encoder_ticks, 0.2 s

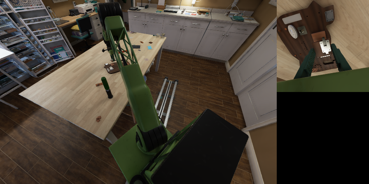R joints 17 52 77 0 52 -97, 974 -281 71, -1 -1 -100, 99 -16 -1, 50. Torso joints 555. Base. Camera -2 146 710, 48 -41 -78, -65 -76 0
2242,2638,2924,2044,2636,940,50,555,0,0,2048

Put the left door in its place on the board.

2250,2647,2940,2044,2611,938,45,555,0,0,2048
